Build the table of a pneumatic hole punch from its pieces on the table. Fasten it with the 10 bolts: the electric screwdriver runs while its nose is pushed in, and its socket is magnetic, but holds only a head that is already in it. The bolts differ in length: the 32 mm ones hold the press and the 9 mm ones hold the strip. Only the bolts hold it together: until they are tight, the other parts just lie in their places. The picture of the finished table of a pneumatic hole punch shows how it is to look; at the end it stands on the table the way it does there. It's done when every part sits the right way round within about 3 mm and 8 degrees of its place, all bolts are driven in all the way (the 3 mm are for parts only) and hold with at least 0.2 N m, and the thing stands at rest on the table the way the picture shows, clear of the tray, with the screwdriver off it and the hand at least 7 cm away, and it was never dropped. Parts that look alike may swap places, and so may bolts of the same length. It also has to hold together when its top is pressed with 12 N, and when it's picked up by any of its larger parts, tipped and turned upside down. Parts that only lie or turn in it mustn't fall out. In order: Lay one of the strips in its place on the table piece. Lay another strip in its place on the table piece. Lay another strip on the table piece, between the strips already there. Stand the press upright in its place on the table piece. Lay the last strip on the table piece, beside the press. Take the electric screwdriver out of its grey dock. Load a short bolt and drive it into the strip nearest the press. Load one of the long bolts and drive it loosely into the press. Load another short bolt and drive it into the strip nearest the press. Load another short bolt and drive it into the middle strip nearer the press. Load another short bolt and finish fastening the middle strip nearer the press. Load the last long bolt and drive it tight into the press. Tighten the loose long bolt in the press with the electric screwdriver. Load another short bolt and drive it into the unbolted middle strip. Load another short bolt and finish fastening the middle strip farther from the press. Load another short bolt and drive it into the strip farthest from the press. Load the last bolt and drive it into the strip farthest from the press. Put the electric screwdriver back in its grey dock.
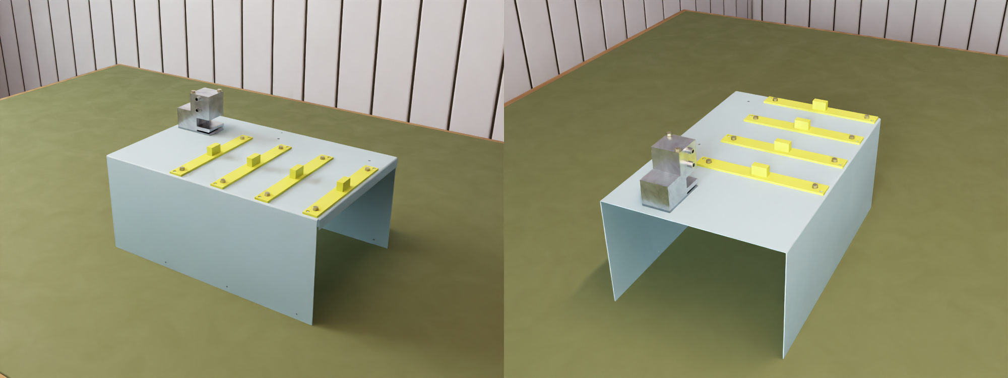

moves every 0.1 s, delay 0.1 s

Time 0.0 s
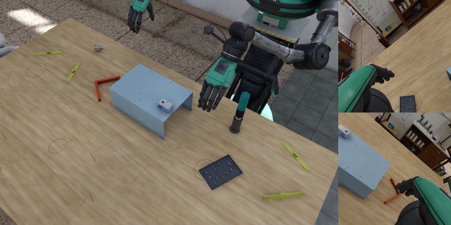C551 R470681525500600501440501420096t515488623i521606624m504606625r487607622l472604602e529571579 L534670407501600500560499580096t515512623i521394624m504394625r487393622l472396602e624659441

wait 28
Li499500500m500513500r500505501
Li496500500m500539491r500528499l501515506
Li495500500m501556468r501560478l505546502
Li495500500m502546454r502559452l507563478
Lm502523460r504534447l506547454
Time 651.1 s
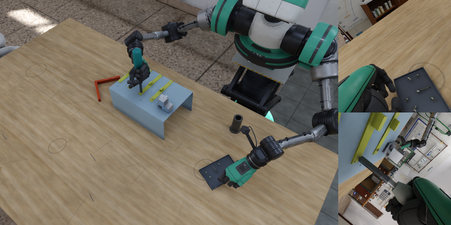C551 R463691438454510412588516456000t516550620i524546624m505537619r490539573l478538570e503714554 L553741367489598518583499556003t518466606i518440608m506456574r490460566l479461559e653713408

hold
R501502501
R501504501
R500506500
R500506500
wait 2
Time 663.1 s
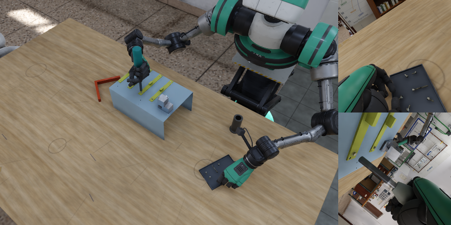C551 R463688438454510412588516456000t516550620i524546624m505537619r490539573l478538570e506722544 L553747368488598517578499563003t518466606i518440608m506456574r490460566l479461559e654717410

L501505500
hold
hold
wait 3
L500500500
L500502500
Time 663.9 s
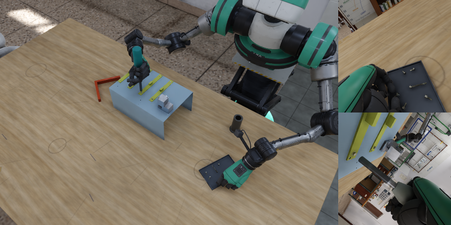C551 R463688438454510412588516455000t516550620i524546624m505537619r490539573l478538570e506722544 L552752369487598517576499565003t518466606i518440608m506456574r490460566l479461559e655718411

L500503501
L501503501
L501503500
hold
L500499500
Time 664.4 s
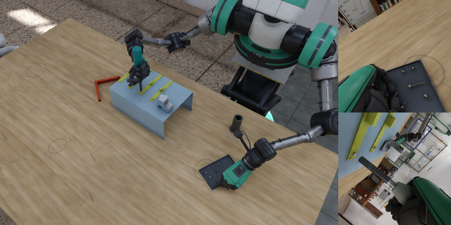C551 R463688438454510412588516455000t516550620i524546624m505537619r490539573l478538570e506722544 L552753369486598517576499565003t518466606i518440608m506456574r490460566l479461559e655718411

Lt500500501
hold
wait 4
L501500500
L501502500
L501504500t499498500i500503500
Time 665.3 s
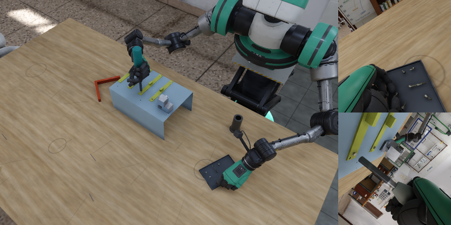C551 R463688438454510412588516455000t516550620i524546624m505537619r490539573l478538570e506722544 L552753369487598517576499565002t518465606i518440608m506456574r490460566l479461559e655718411

Lt499496500i500505500
hold
Li501505500
Li500505500
hold
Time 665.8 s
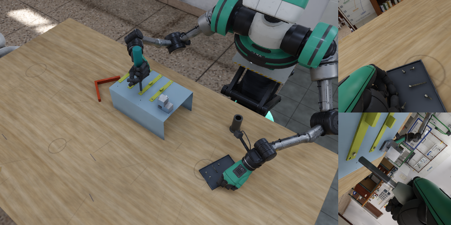C551 R463688438454510412588516455000t516550620i524546624m505537619r490539573l478538570e506722544 L552753369486598517576500565000t517462606i519445608m506456574r490460566l479461559e655718411

Lt500498500i500503500
Lt500497500
Lt501500500
Lt501498498i501503498m500500498r500500498l500500498
Li501504498m500500497r500500497
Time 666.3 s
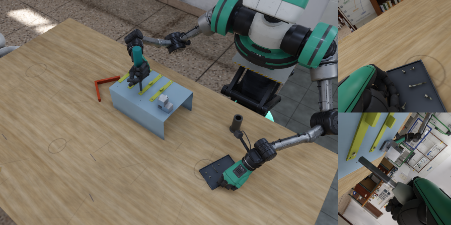C551 R463688438454510412588516455000t516550620i524546624m505537619r490539573l478538570e506722543 L552753369486598517576500565000t518461606i519447608m506456574r490460566l479461559e655718411

Lt500497499m500500497l501500497
L501500501i500503499m500500497r500500497
L500496501t499498499m500500497r500500497l501499498
L500492501m500500497l500500498
L500488500t500499499m500500497r500499498l500500498
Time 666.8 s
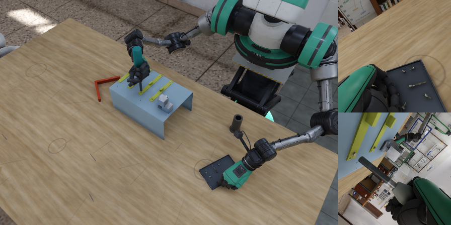C551 R463688438454510412588516455000t516550620i524546624m505537619r490539573l478538570e506722544 L552753369487598517576499565000t518461606i519448608m506456569r490460561l479460556e655718411

L501488500t500498499i500502499l500499498
L501489500l500499499
Lr499499500
hold
L501500500m500500501
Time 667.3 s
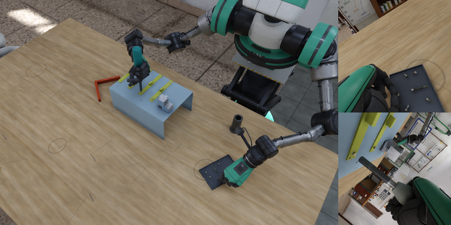C551 R463688438454510412588516455000t516550620i524546624m505537619r490539573l478538570e506722543 L552748369486598517576499565000t517461606i519448608m506456566r490459559l479459554e655717410

hold
hold
L500499500
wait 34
R504496499 L501497502502499501500
R509493496501501500500 L502494505503499503500
R518488491501502500500 L506489509507499507500
R526484486500503500500 L510483513511500511500
